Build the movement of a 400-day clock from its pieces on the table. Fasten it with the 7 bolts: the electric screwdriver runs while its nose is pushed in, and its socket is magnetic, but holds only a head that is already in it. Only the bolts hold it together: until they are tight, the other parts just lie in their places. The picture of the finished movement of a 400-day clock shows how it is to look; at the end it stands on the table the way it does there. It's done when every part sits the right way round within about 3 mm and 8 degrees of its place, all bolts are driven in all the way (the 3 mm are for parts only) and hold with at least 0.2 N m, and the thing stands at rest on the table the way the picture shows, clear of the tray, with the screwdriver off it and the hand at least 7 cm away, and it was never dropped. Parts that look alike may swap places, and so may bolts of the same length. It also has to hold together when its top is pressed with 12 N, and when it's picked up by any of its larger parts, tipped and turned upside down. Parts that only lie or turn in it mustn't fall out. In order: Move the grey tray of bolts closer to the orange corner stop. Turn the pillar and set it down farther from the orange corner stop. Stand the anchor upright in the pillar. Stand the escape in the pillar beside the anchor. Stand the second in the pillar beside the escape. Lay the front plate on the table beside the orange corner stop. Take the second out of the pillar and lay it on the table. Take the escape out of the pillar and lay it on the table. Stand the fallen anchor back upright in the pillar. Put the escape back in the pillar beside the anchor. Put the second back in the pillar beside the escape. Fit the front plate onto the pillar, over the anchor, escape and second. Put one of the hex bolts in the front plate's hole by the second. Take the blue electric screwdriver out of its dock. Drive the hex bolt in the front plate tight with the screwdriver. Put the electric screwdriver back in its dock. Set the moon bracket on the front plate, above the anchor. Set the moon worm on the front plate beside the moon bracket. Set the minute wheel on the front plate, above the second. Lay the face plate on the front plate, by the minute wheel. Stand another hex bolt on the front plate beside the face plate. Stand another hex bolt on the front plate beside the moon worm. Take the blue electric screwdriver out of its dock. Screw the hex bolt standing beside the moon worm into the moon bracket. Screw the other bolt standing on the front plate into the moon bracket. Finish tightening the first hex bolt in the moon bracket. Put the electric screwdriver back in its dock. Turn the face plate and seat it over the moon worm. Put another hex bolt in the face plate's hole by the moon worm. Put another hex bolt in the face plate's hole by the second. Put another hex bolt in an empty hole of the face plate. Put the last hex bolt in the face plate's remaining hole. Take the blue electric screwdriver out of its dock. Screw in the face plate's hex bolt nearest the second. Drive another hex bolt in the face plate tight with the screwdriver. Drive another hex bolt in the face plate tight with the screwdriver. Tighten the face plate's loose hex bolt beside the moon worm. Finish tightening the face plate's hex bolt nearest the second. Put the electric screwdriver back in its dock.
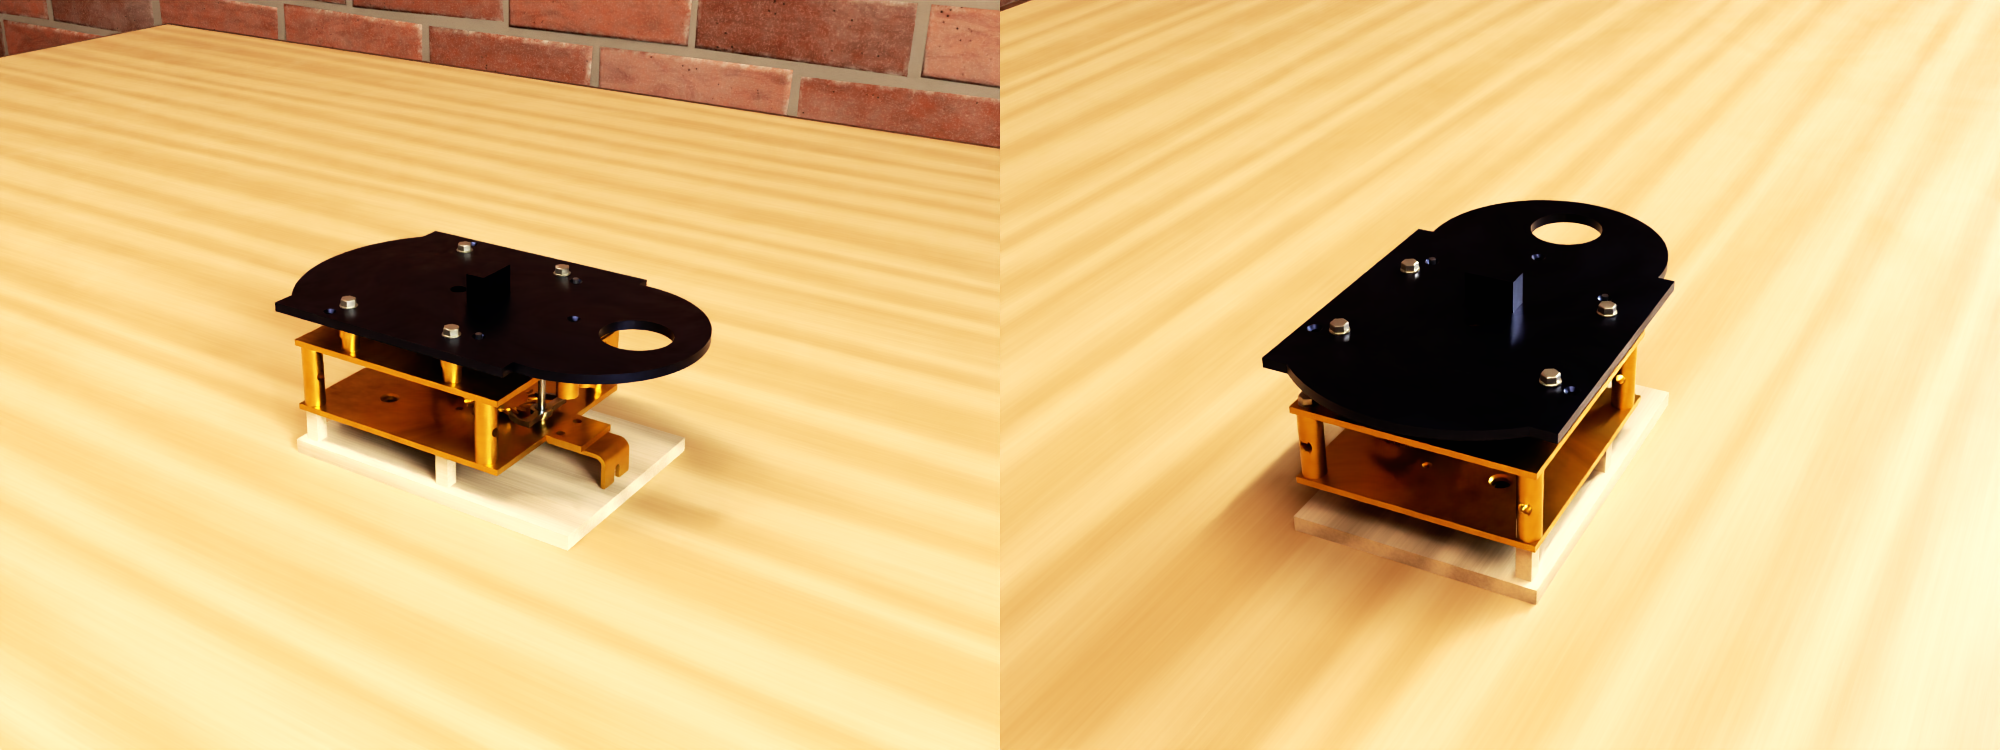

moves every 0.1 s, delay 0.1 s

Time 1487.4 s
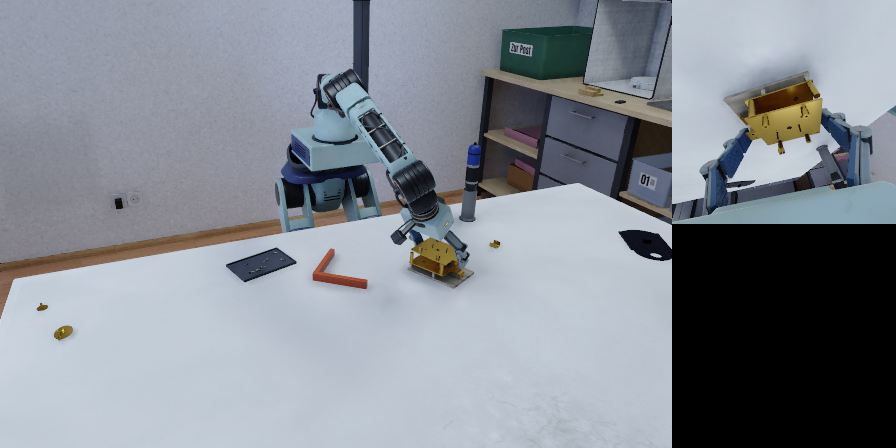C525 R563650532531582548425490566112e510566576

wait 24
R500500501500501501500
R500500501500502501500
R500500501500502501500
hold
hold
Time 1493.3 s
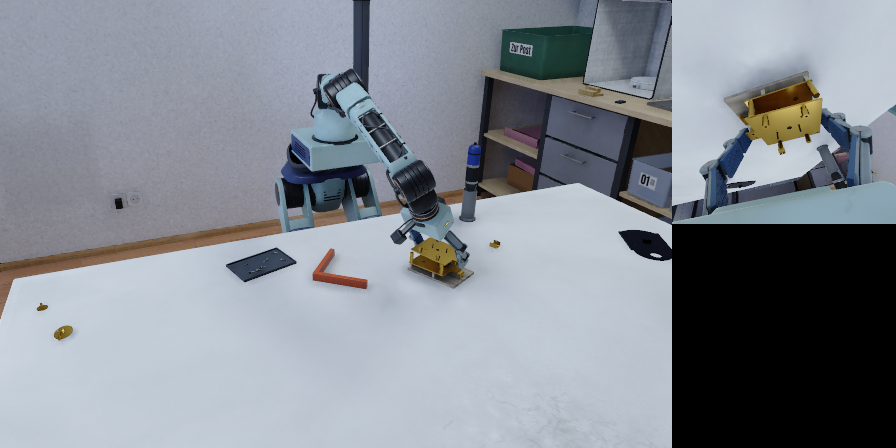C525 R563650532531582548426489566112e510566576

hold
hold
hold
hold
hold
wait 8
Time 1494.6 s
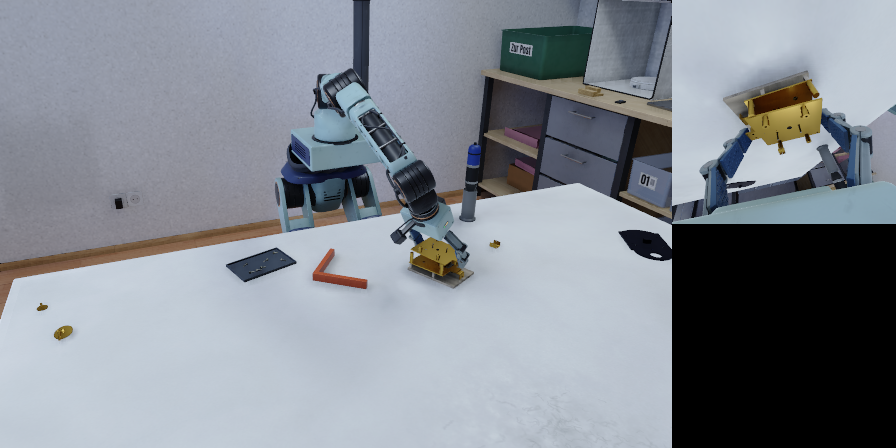C525 R563650532531582548426489566112e510566576

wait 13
R500501500499500498500
R500501500497500496500
hold
hold
hold
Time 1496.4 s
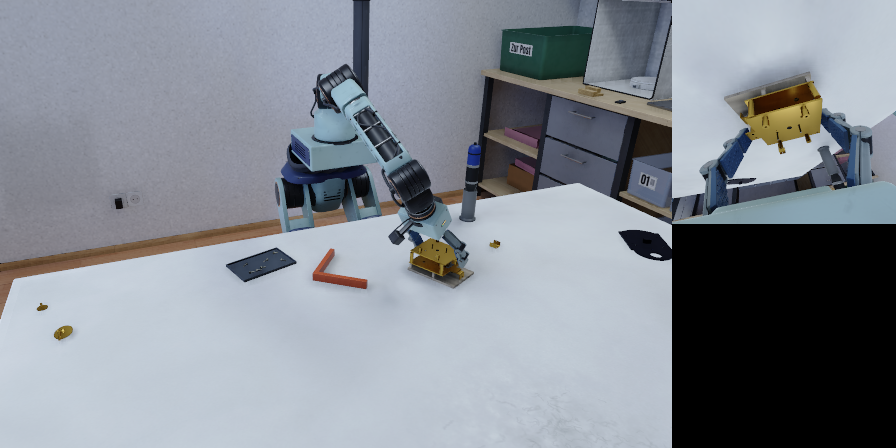C525 R563651532534582546426494566112e507563576

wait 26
R500500500
hold
hold
hold
hold
hold
hold
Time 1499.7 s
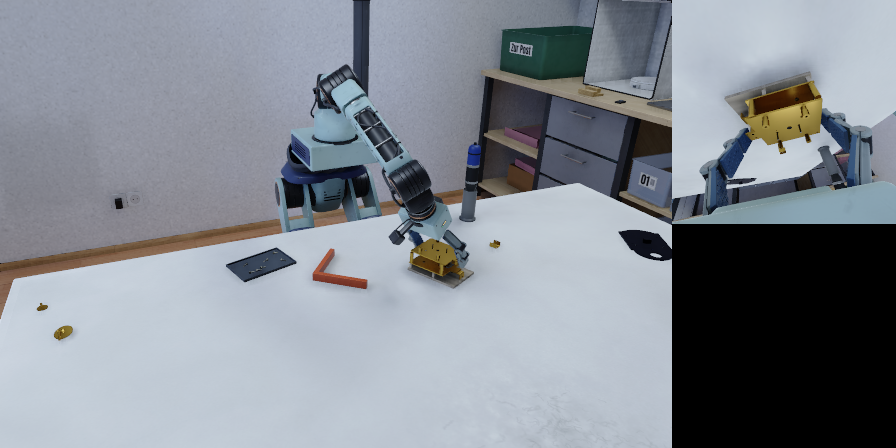C525 R563651532534582546426494566112e507563576

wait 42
R500500501501501501500
hold
R500500500
hold
hold
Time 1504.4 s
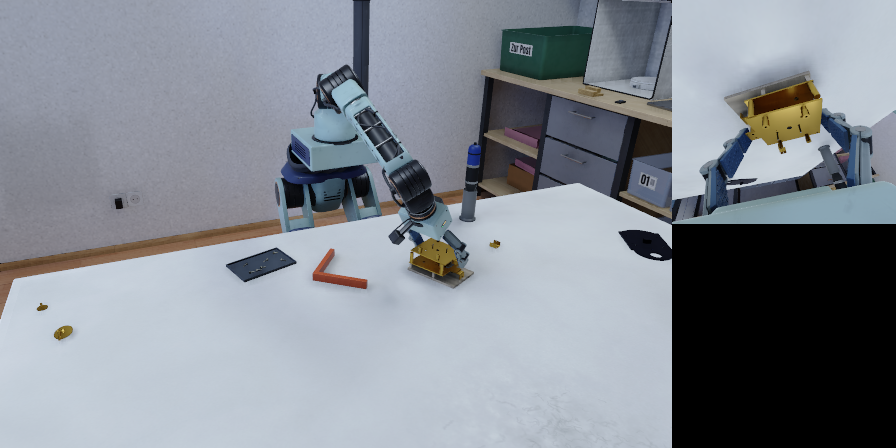C525 R563651532534582546426493567112e507563576

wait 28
R499500500
hold
R498500499
hold
R499500499
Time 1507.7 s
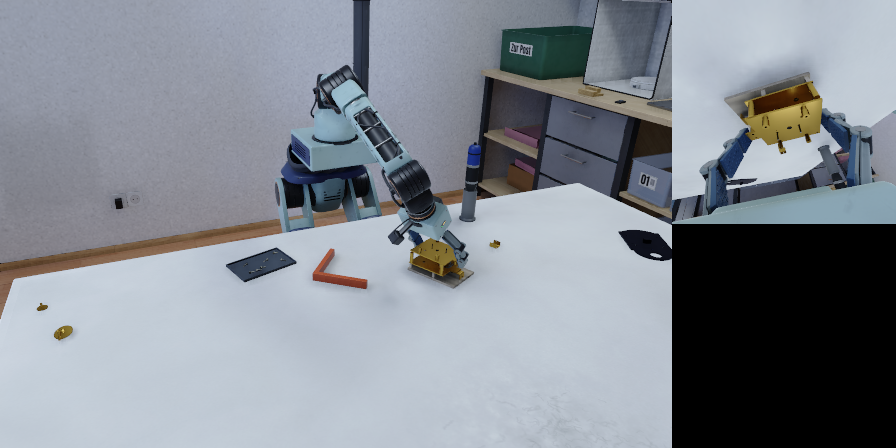C525 R563651532534582546426493567112e507564576

hold
R499500500
R498500500
hold
hold
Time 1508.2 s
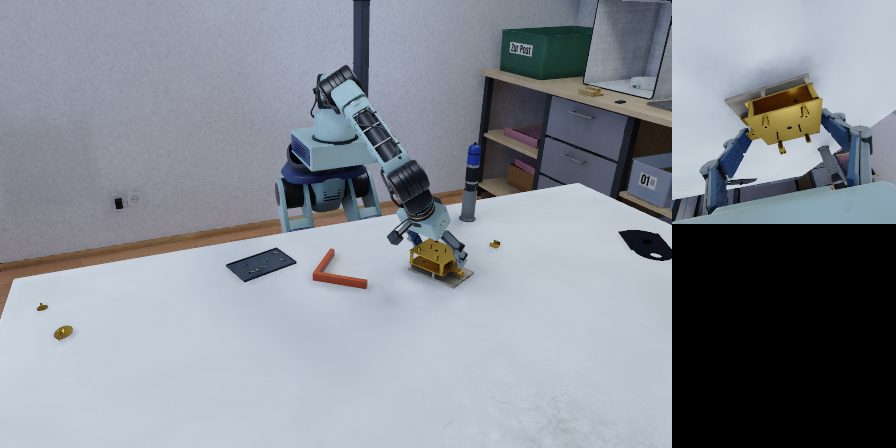C525 R562651532534582546426493567112e507564576

hold
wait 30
R500500500499499501500
hold
hold
hold
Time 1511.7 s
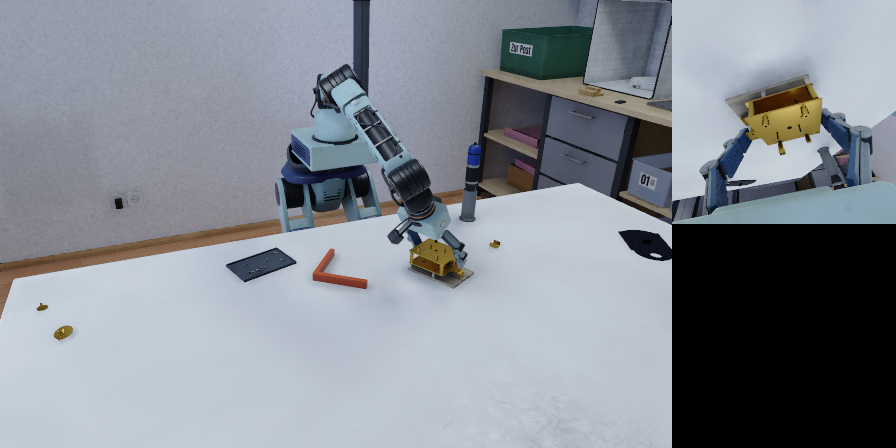C525 R562651531533583545426493567112e507563576

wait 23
R500500501
hold
R500500501500501500500
hold
hold
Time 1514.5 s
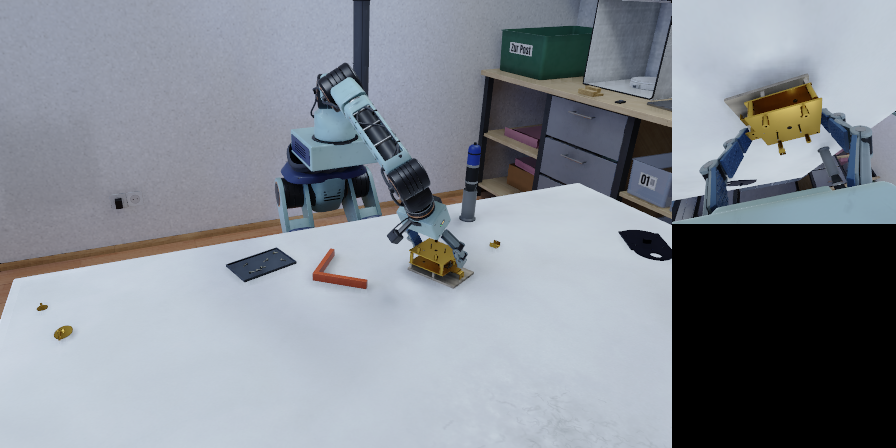C525 R562651532534583545426493567112e506562577

hold
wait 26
R499500500501501500500
hold
R499500500501501500500
hold
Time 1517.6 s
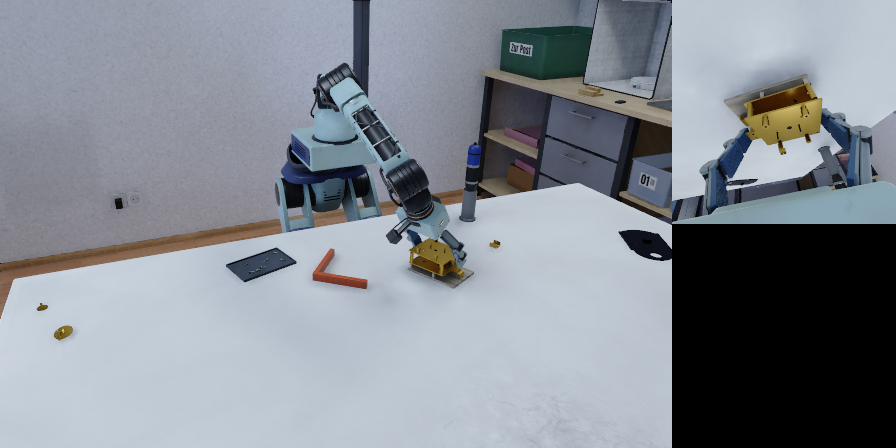C525 R562651532534582545427493568112e506562577

hold
hold
hold
hold
hold
hold
hold
hold
hold
hold
hold
hold
hold
hold
hold
hold
hold
hold
hold
hold
hold
hold
hold
hold
hold
hold
hold
R500500500
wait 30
R500500499
hold
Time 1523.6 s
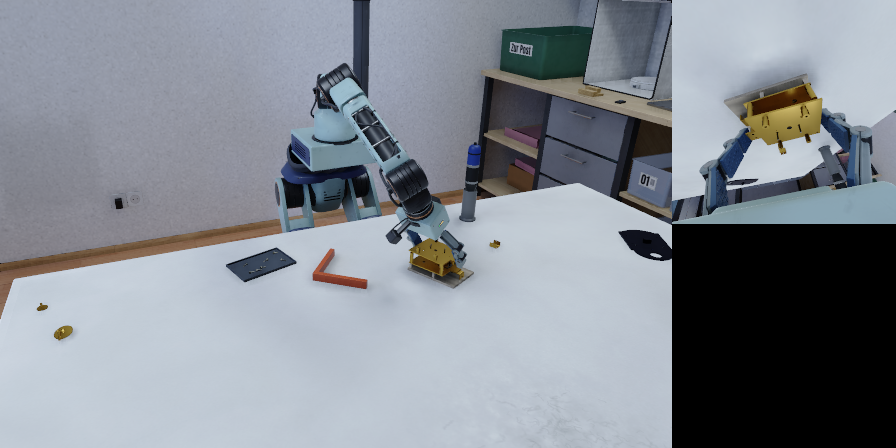C525 R562651532534582545427493568112e506563577

hold
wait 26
R500500500500500500500
R500500500499500499500
R500500500498500498500
hold
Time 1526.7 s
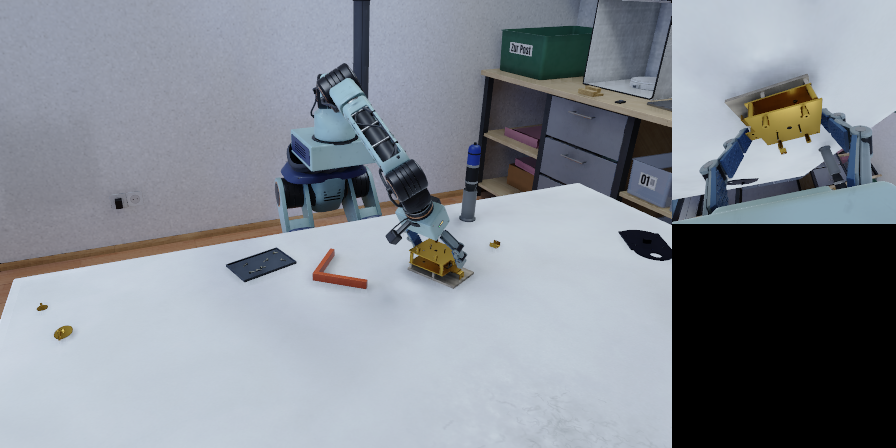C525 R562651532535582545427493568112e505562577

R501500500
hold
hold
hold
hold
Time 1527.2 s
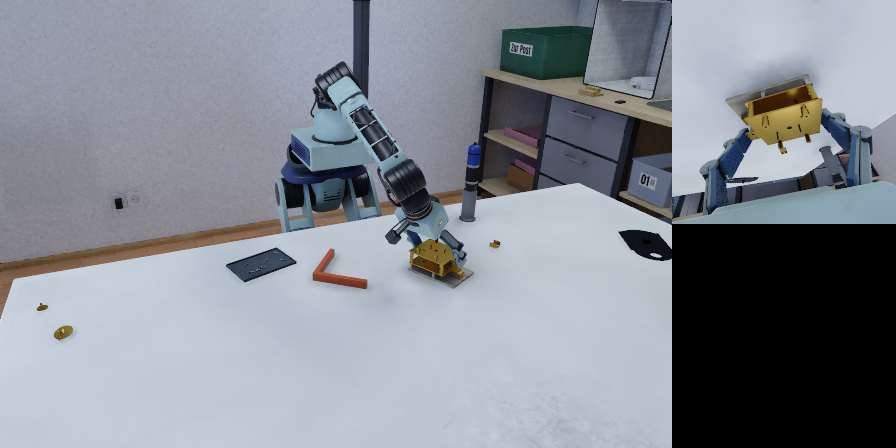C525 R562651532536582544427495568112e505562577

hold
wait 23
R500500500501499501500
hold
R500500500501499502500
hold
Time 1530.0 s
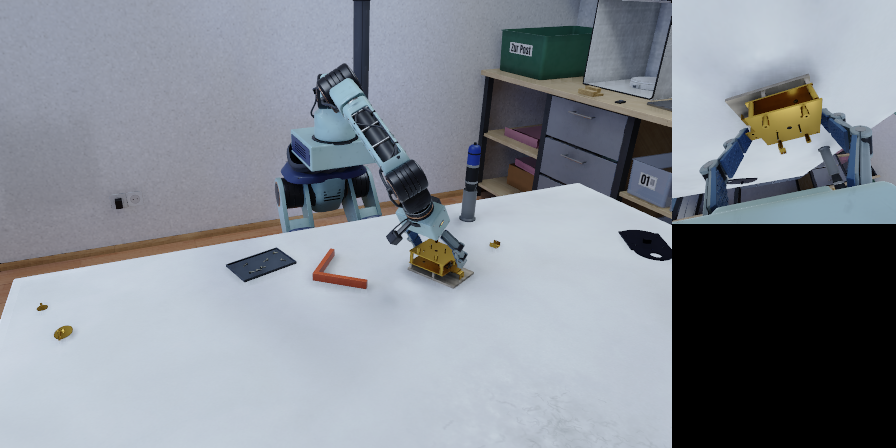C525 R562651532534582545426494567112e506563576

R500500500
hold
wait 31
R500500500500501500500
R499500500500502500500
hold
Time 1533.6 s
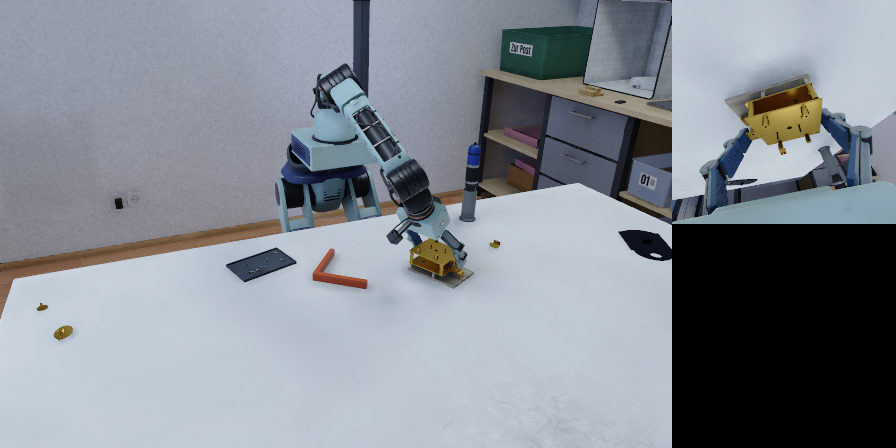C525 R562651532534582545426493567112e506563576

hold
hold
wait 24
R500500501500499500500
hold
hold
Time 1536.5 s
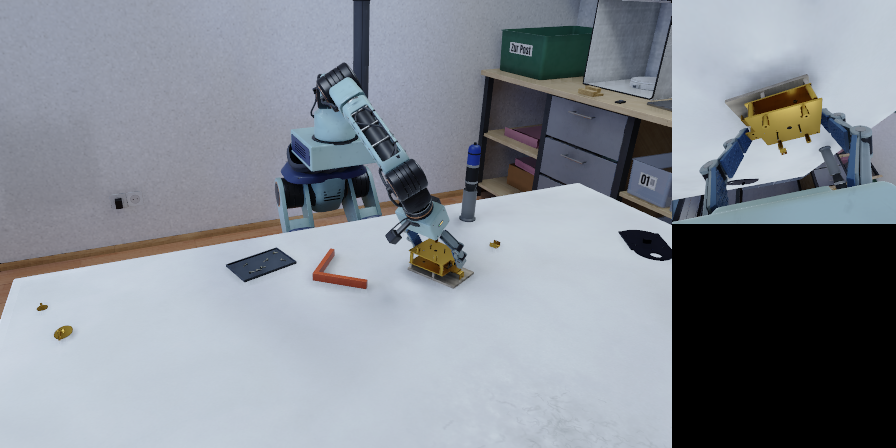C525 R562651532534583545427494568112e506562577

R501500500501499500500
hold
hold
hold
hold
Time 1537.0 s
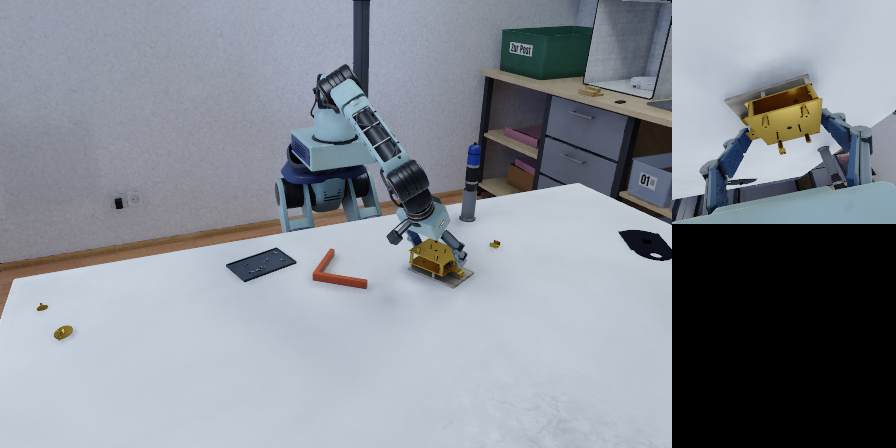C525 R562651532534582546426493567112e506563576

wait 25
R499500500500501500500
R499500500500502500500
hold
R500500500
hold
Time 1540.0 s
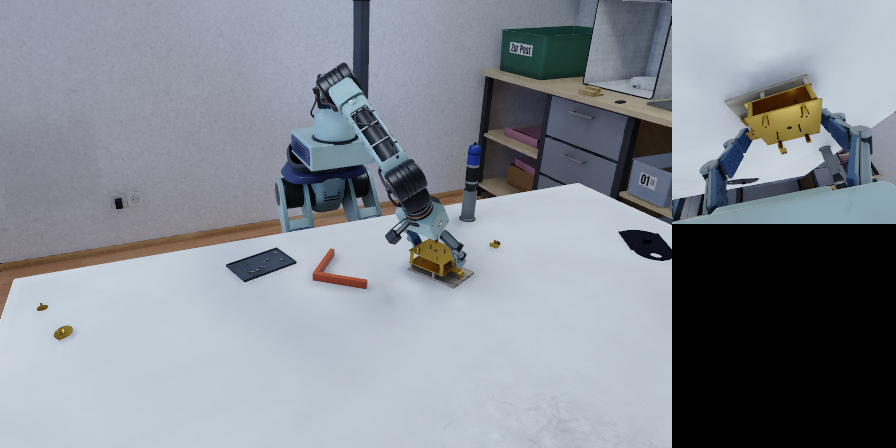C525 R562651532535582545427494568112e505562577

hold
hold
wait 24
R500501501500500499500
R500501501498500498500
hold
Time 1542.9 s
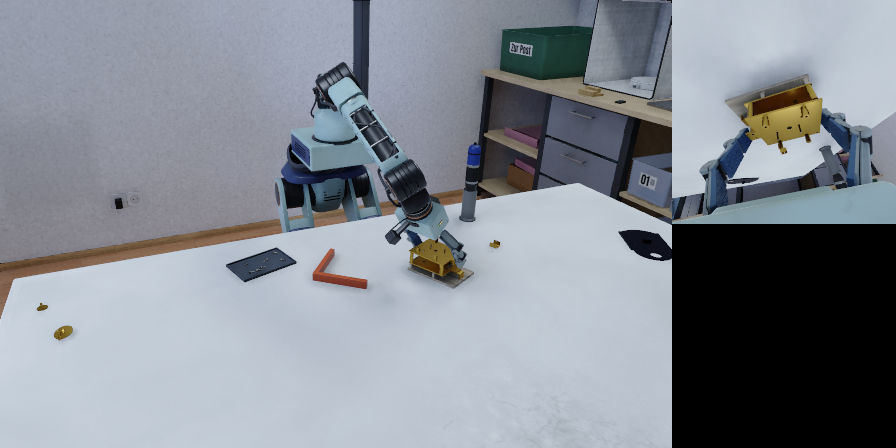C525 R562651532536582544427494569112e505562577

R500500500
hold
hold
hold
hold
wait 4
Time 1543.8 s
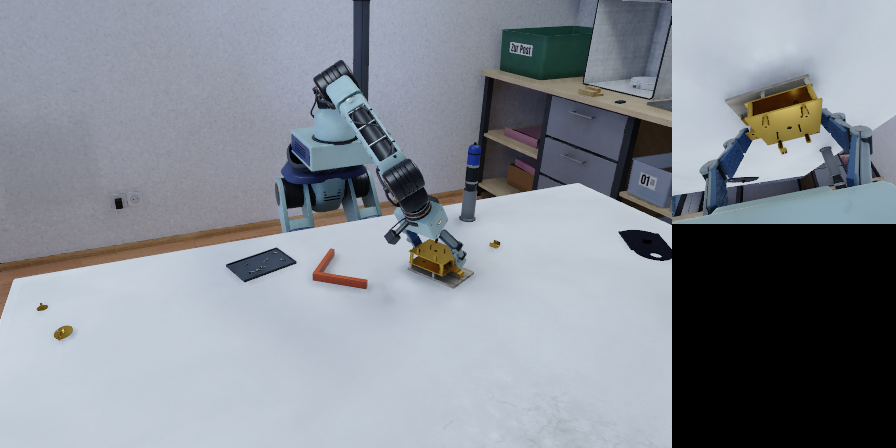C525 R562651532537582543427496569112e504561577

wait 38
R501500499500499500500
hold
R501500499500499500500
hold
hold
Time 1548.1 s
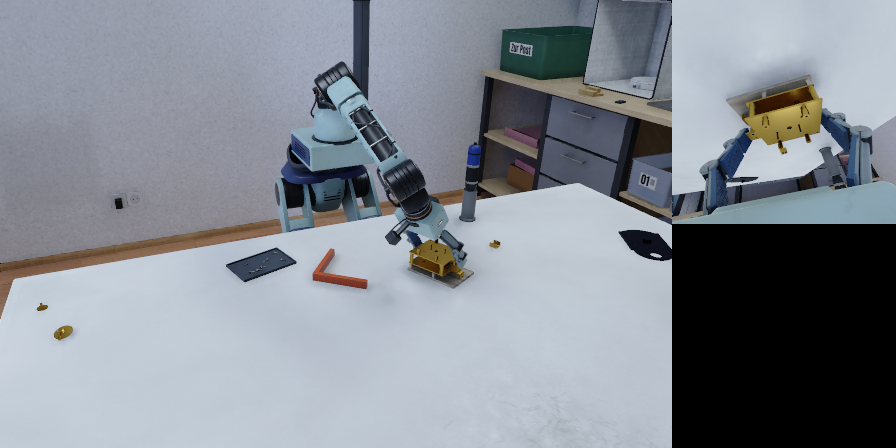C525 R562651531536582544427497568112e504562577

hold
hold
hold
hold
hold
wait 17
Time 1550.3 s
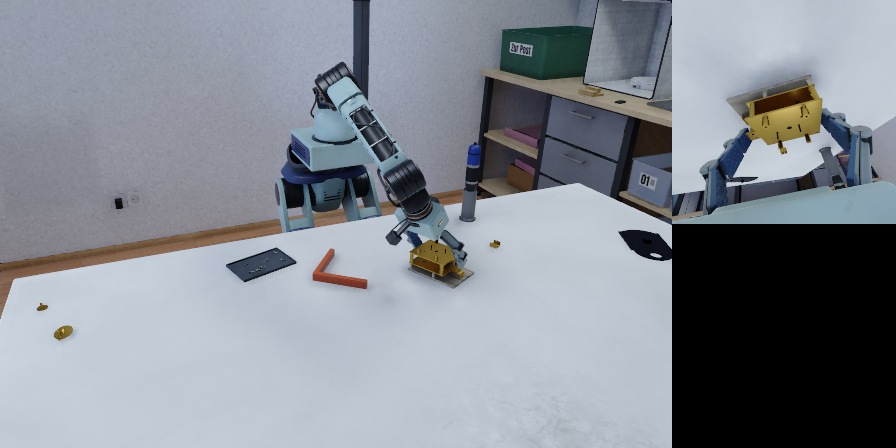C525 R562651531536582544426497568112e505562577

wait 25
R500501500500500500514
R500501500500500500505
hold
hold
R500500500500500500510
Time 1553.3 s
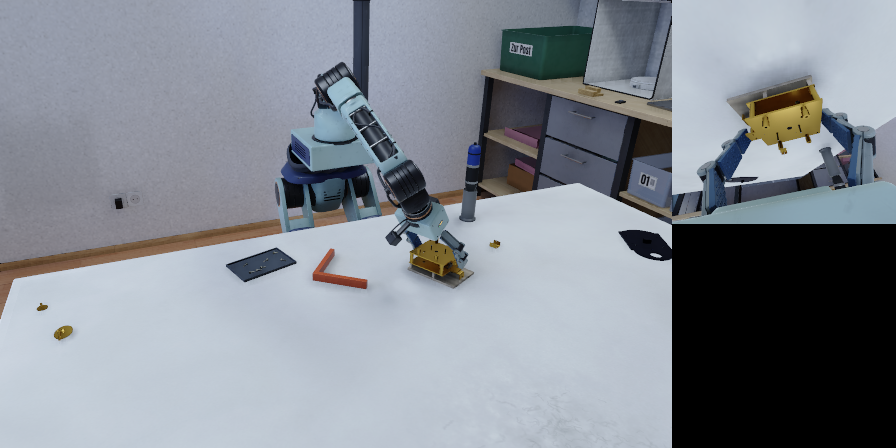C525 R563651531536582544426497568118e505562577

hold
hold
hold
hold
R500499500
R499497499
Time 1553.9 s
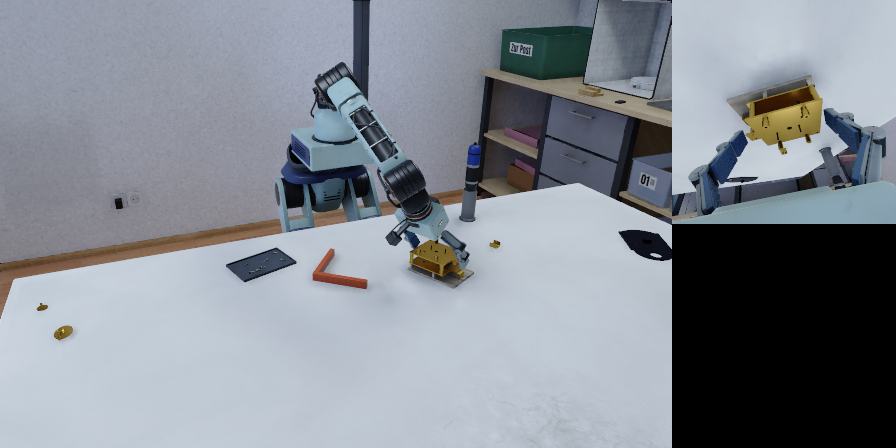C525 R562651531536582544426497568126e505562577

R498494498
R497490496
R497484496
R497480496
R497480497
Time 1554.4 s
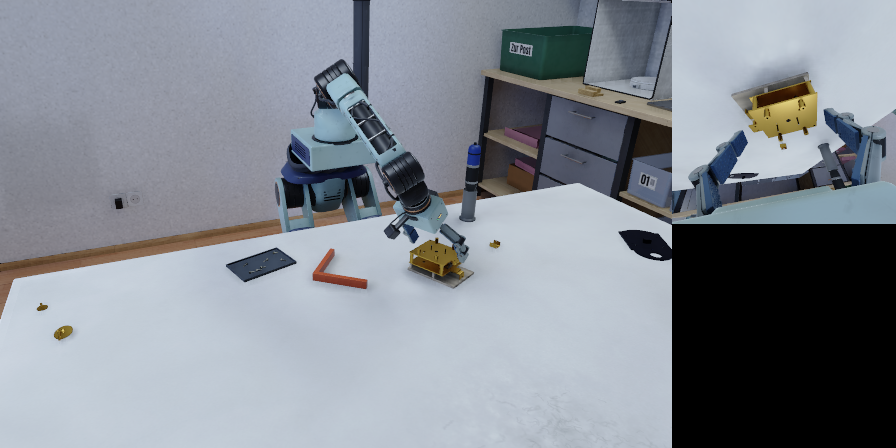C525 R561645530536582543426497568126e504560577

R497482497
R498487497
R499492499
R500496500
hold
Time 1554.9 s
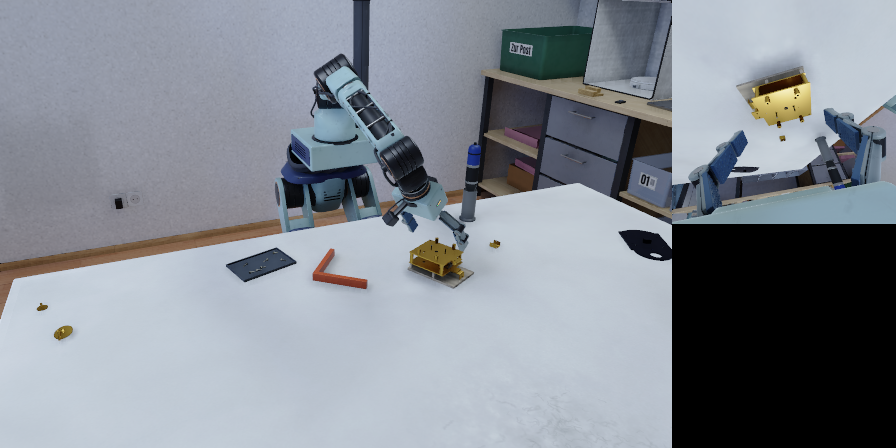C525 R560638528536582543426497568126e504557578

hold
hold
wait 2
R502501501501501498500
R506501502502503496500
R511502503504506492500
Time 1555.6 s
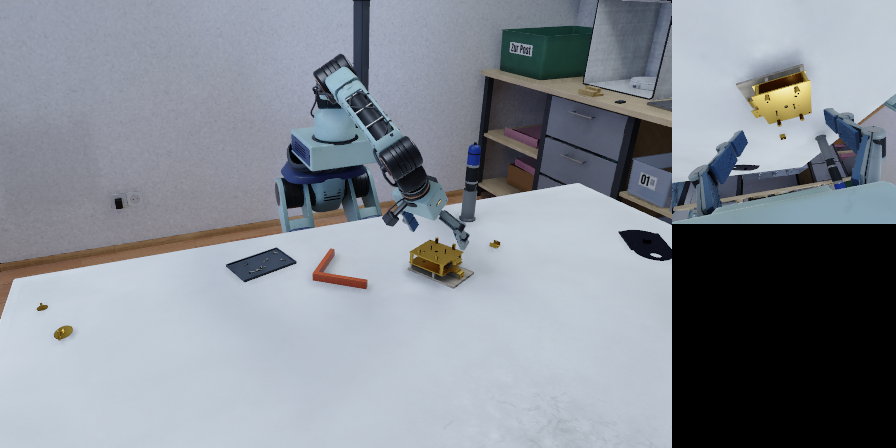C525 R561638529538581544427498568126e504558578

R515503504506508489500
R519504505508510486500
R521504506510511484500
R523504507512512483500
R523504506513511483500
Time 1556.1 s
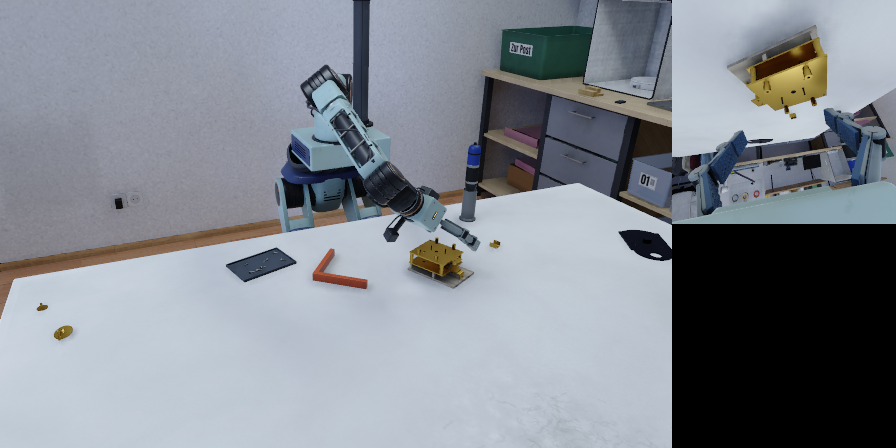C525 R570640532563562546440502580126e496564576

R521506506512509485500
R519508505510507487500
R514508504508505490500
R509507502505504493500
R504506501503502496500
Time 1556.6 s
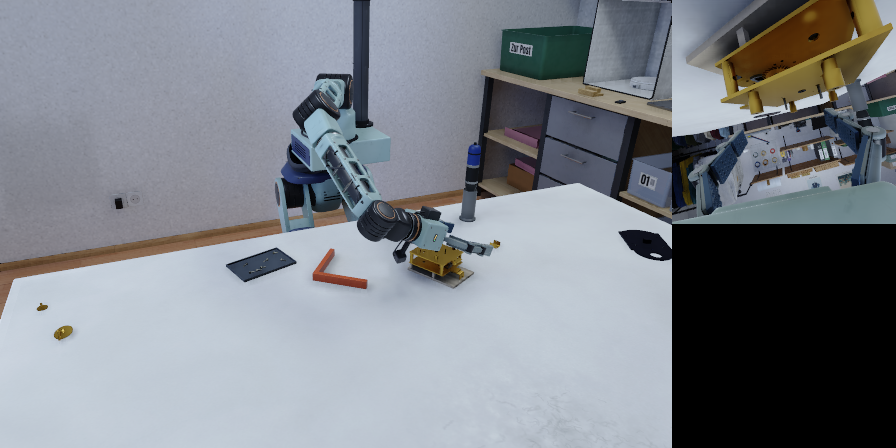C525 R580644535581536545452499588126e491578575

R501504500
hold
hold
hold
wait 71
R499496500
